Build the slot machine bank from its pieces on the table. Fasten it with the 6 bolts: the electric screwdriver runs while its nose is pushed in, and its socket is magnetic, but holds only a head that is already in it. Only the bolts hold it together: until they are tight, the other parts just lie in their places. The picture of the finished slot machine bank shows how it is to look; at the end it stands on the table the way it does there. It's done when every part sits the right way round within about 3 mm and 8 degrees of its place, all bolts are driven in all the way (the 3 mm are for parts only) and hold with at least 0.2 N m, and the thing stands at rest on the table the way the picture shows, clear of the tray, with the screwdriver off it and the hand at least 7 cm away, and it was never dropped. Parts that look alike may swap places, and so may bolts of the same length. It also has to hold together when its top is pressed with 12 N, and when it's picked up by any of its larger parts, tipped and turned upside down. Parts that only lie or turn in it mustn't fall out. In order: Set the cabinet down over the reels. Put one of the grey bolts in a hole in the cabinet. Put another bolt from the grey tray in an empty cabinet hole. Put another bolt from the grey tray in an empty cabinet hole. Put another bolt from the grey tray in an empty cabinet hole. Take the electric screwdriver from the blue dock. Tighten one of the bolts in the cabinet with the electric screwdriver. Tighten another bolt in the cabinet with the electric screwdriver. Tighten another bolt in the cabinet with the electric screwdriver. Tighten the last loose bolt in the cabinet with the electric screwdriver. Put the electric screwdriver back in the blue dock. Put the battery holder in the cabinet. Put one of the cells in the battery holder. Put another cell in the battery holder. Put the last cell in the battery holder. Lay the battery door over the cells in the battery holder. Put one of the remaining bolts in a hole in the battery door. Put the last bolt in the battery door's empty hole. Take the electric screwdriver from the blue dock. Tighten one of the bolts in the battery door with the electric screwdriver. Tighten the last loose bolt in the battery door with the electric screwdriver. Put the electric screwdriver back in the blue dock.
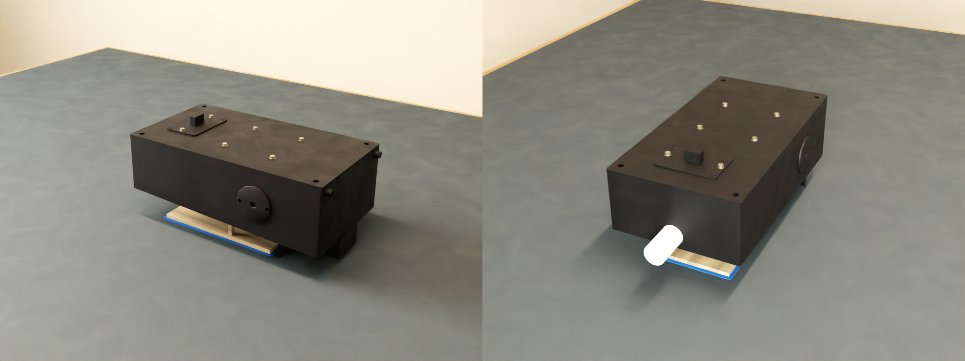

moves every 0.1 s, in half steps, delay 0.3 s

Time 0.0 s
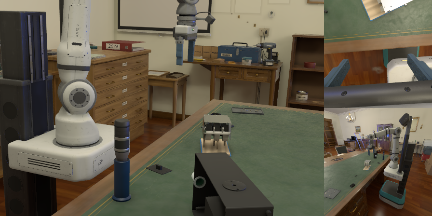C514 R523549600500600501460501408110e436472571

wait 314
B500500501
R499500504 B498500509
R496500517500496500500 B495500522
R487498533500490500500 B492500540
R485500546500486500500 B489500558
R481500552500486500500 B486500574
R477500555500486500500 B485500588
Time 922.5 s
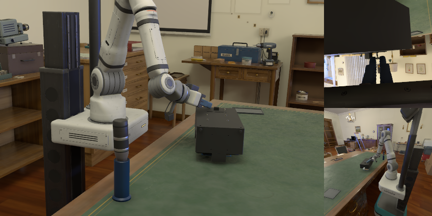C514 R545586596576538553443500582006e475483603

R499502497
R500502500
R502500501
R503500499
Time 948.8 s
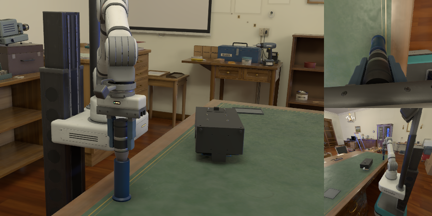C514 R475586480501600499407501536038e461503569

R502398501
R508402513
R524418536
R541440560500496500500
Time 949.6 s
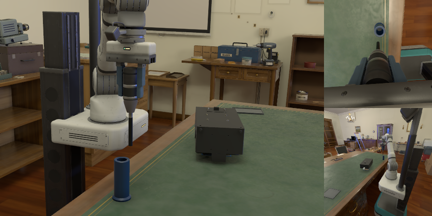C514 R481555488500600499406501534038e462495578

R558490586500474500500
R558492586500472500500
R556492587501472498500
R555492589501472498500
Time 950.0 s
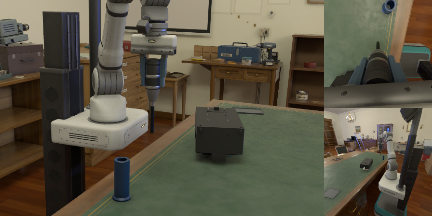C514 R495552506500600499402500520038e465486592

R555492589500472500500
R559490587500472500500
R565490586500472500500
R565492586501472498500
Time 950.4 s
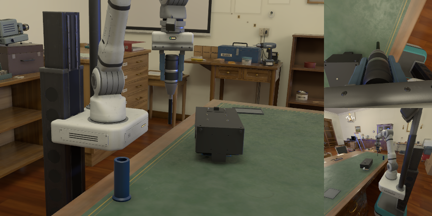C514 R509551526500600499400500496038e466479608

R563490585503474499500
R560488585502474501500
R559492587500472500500
R561494588501472498500
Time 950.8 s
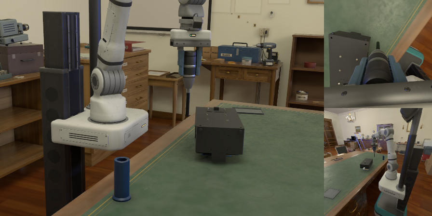C514 R524549544500600500403500476038e467476617

R562492586501472498500
R563492585500474500500
R560496585500476500500
R558498586501478498500
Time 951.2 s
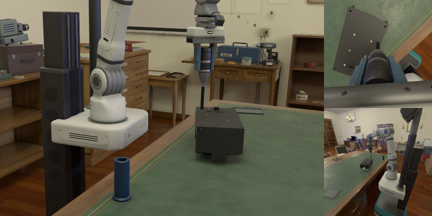C514 R537548562501600500410500457038e468475624

R559502584501482498500
R557504580500488500500
R548508572500492500500
R536510557
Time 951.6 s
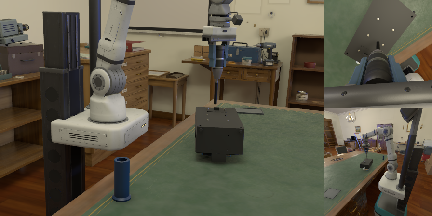C514 R549548578501600500417500444038e470475627

R525514534
R514516515
R504508505
R499500502
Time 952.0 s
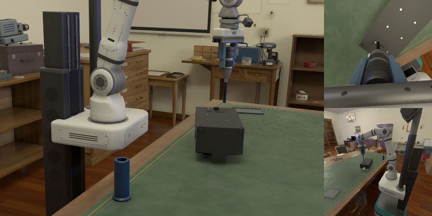C514 R559551592500600499420500440038e475476629

hold
hold
hold
hold
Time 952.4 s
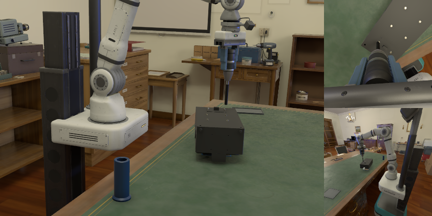C514 R560552593501600500420500440038e476476629

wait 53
R500498500
R497504501
R496510499
R496510499
R496506499
R497504501
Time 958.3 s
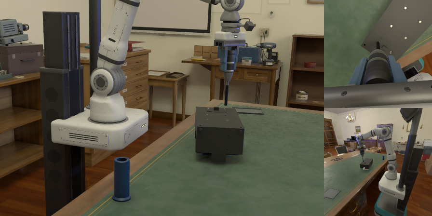C514 R560554593501600500420500440038e476476629

R498502499
R500502500
R500502500
R500502500
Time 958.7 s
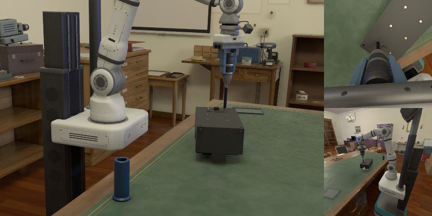C514 R559555593501600500420500440038e475476629

R498502499
hold
R500502500500500500500
hold
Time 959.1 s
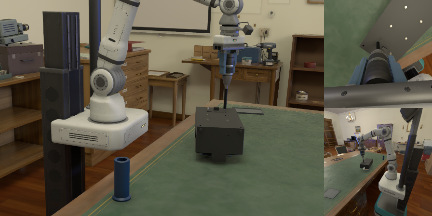C514 R559556593501600500420500440038e476476629

R502500501
R501500503
hold
hold
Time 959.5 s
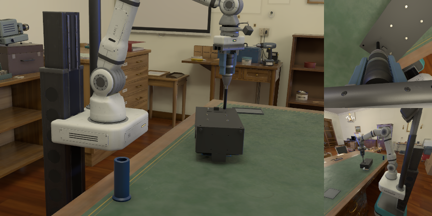C514 R559556593500600500420500440038e476476629

R501500503
hold
hold
hold
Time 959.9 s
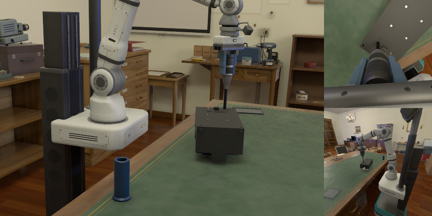C514 R559556593500600499420500440038e476476629

hold
hold
hold
hold
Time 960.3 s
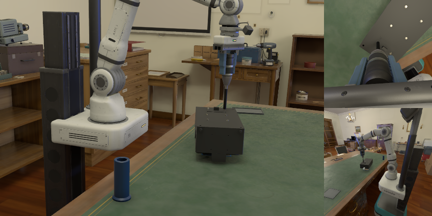C514 R559556593500600499420500440038e476476629

hold
hold
R502502501
R502504501
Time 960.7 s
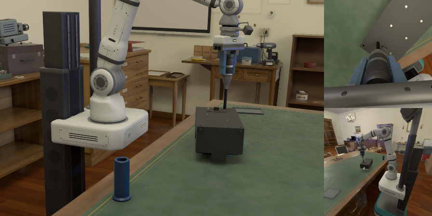C514 R559556593500600499420500440038e476476629

R502506501
R502506501
R501506503
R501506503
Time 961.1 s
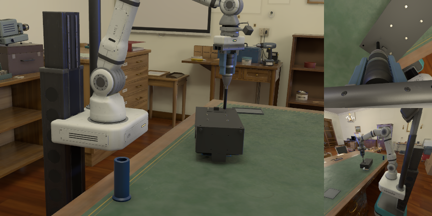C514 R559557593500600499420499440038e476476629

R501506503
R499506502
hold
R500506500
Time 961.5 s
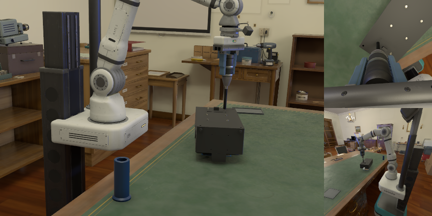C514 R559557593500600499420499440038e476476629

hold
R503508499
R502508501
hold
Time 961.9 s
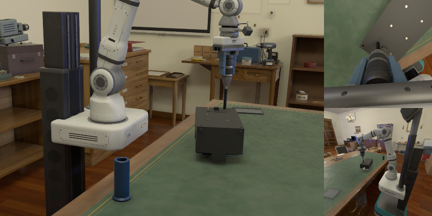C514 R559557593501600499420500440038e476476629

hold
hold
hold
hold
hold
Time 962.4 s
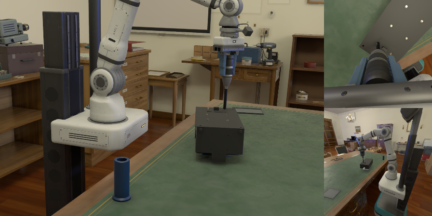C514 R559557593500600499420500440038e476476629

R500506500
R500508500
hold
hold
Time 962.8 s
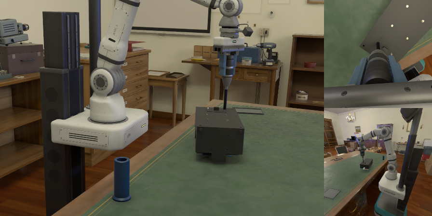C514 R559558593501600500420500440038e476476629

hold
hold
R500508500
hold
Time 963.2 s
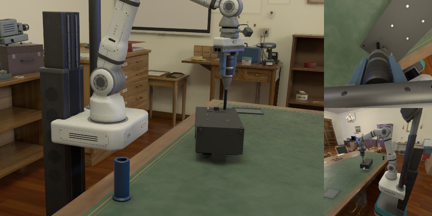C514 R559558593501600500420500440038e476476629

hold
hold
hold
R500508500
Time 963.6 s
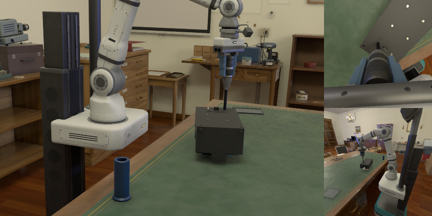C514 R559558593501600500420500440038e476476629

hold
hold
hold
R500508500
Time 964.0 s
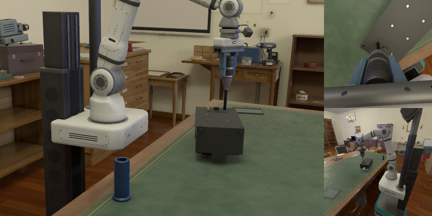C514 R559558593501600499420500440038e476476629

hold
hold
hold
R500508500
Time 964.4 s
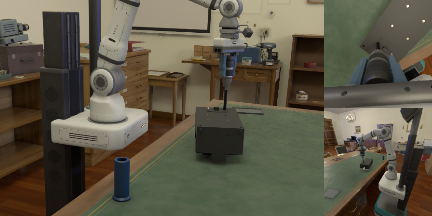C514 R559558593501600499420500440038e476476629

hold
hold
hold
hold
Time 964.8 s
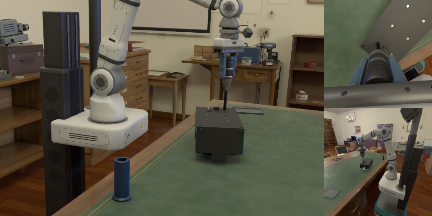C514 R559559593501600499420500440038e476476629

R500508500
hold
hold
hold
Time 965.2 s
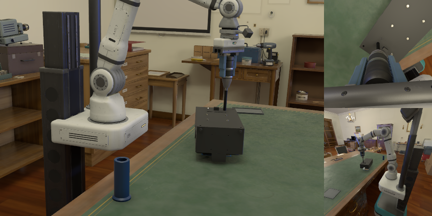C514 R559559593501600499420500440038e476476629

hold
hold
hold
hold
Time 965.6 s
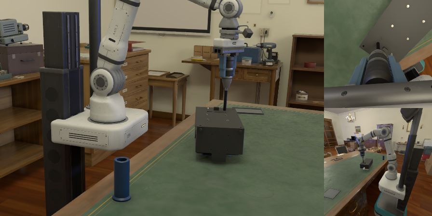C514 R559559593501600499420500439038e476476629

hold
hold
hold
hold
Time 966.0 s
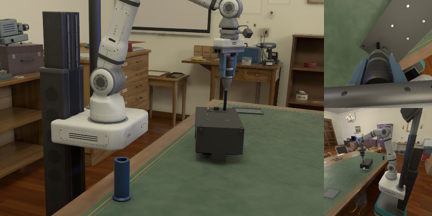C514 R559559593501600499420500440038e476476629

hold
hold
hold
hold
hold
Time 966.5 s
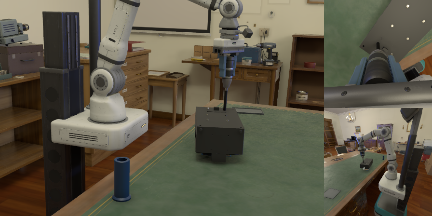C514 R559559593501600499420500440038e476476629

hold
hold
hold
hold
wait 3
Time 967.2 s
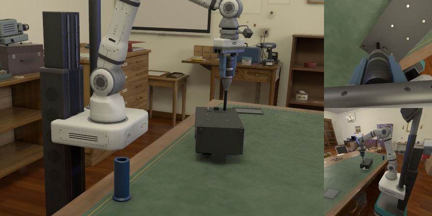C514 R559559593501600499420500440038e476476629

hold
hold
hold
hold
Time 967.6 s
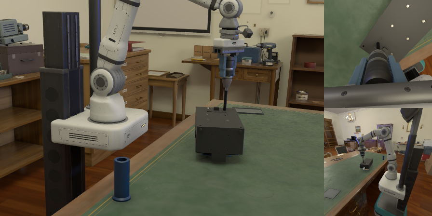C514 R559559593501600499420500440038e476476629

hold
hold
hold
hold
hold
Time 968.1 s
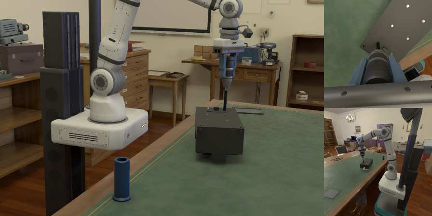C514 R559559593501600499420500440038e476476629

hold
hold
hold
R500500500
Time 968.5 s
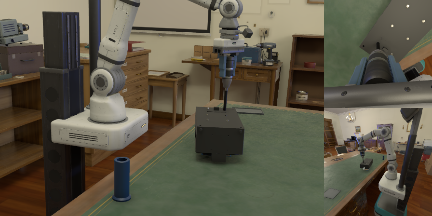C514 R559559593501600499420500440038e476476629

R498490499
R494478498
R482464498
R461462497
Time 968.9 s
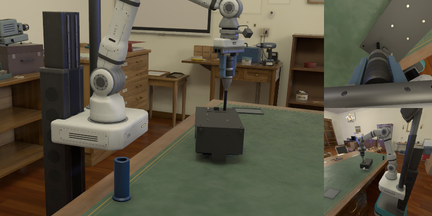C514 R559558593501600499420500440038e476476629

R442480499
R441496498
R455500498
R475502497
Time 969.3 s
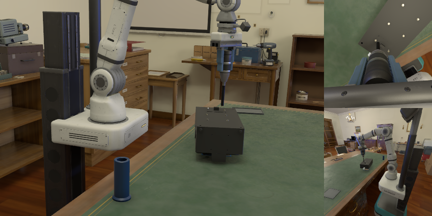C514 R555553593501600500420500440038e472475631

hold
hold
hold
hold
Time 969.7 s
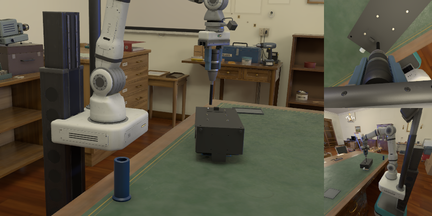C514 R546553593501600500420501440038e464473633

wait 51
R498498503
R494502508
R492506512
R492508509
R494508505
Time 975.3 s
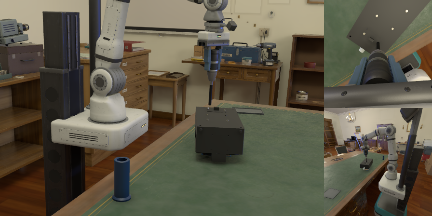C514 R546553593501600500420500440038e464473633

hold
R500500500
R500500500
R500502500
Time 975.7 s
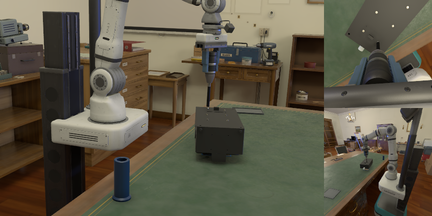C514 R544555595501600500420500440038e463473634

hold
R500500500
R500500500
hold
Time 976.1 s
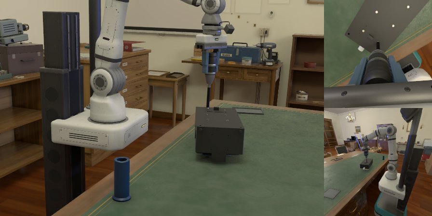C514 R544556595501600500420500440038e463473634

R499498497
hold
R499498497
R501498498
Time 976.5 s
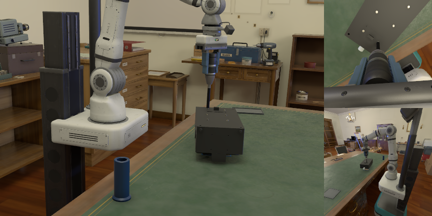C514 R544556595501600500420500440038e463473634

hold
hold
hold
hold
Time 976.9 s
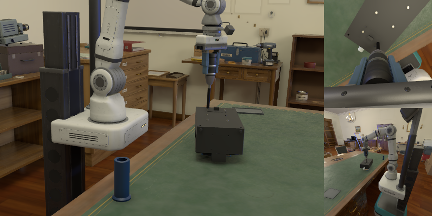C514 R544557595501600500420500440038e463473634

hold
hold
hold
hold
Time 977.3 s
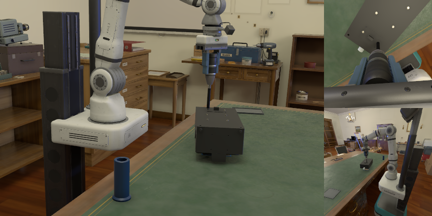C514 R544557594501600500420500440038e463473634

hold
R498500499
R498504499
R500508500
R500510500
hold
R499506502
R499506502
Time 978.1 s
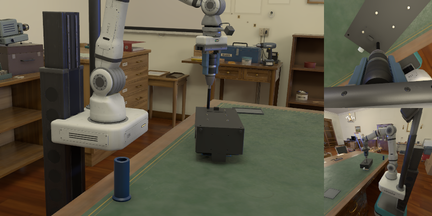C514 R544557594501600500420501440038e463473634

R497508501
R498508499
hold
R499506497
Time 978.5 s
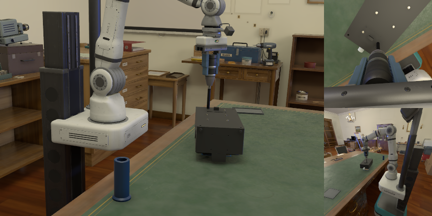C514 R544558595501600500420501440038e463473634

R501508498
hold
hold
hold
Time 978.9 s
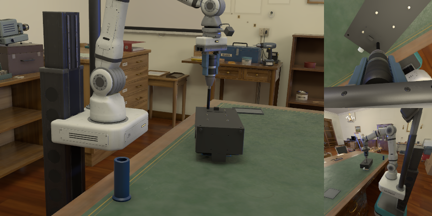C514 R544558594501600500420501440038e463473634

R500508500
hold
hold
hold
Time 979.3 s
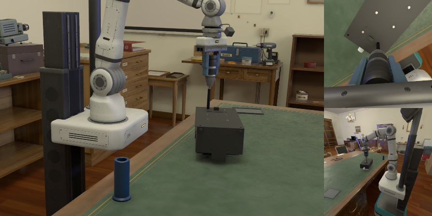C514 R544558594501600500420501440038e464473634

R498508499
hold
hold
R500508500
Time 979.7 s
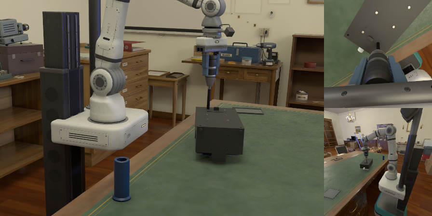C514 R544558595501600500420501440038e464473634

hold
hold
hold
hold
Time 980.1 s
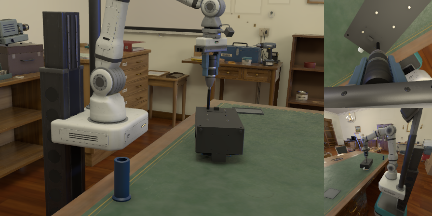C514 R544558595501600500420501440038e464473634

R500508500
hold
hold
R498508499
